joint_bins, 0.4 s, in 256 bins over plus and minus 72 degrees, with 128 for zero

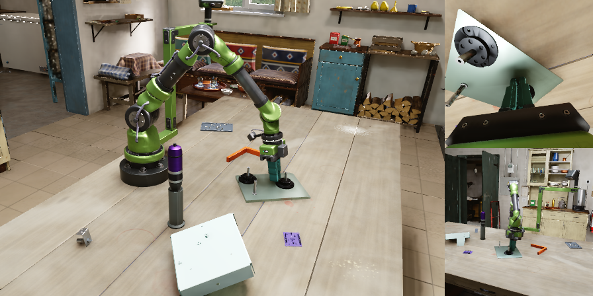R joints -12 33 13 108 -35 38 44, 415 150 787, 18 -3 -98, 18 98 0, 6. Camera 668 -895 1361, -36 84 -41, 91 41 4

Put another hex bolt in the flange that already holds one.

129 123 130 128 129 133 124 66
